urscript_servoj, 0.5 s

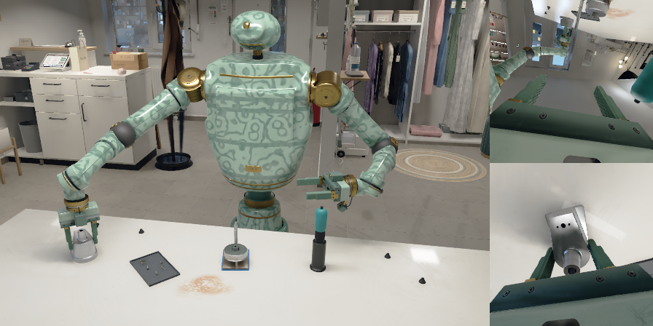R joints 52 45 -43 56 89 -99 -9, 529 -468 49, 0 0 -100, -64 77 0, 61. L joints -13 45 -1 115 150 -61 104, 363 197 212, 34 -94 0, 94 34 -1, 92. Torso joints 343. Base. Camera 1554 244 735, -92 -18 -35, -19 98 0
servoj([0.9041, 0.7822, -0.7588, 0.9834, 1.5554, -1.7217, -0.1512]) # right
rq_move(113) # right
servoj([-0.2330, 0.7902, -0.0138, 2.0041, 2.6195, -1.0686, 1.8102]) # left
rq_move(42) # left
set_torso([0.343])
set_base([0.000, 0.000, 0.0000])

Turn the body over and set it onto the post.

servoj([0.9199, 0.8216, -0.7506, 1.0732, 1.6311, -1.8166, -0.0841]) # right
rq_move(136) # right
servoj([-0.2331, 0.7900, -0.0135, 2.0034, 2.6202, -1.0694, 1.8098]) # left
set_base([0.000, 0.000, -0.0001])
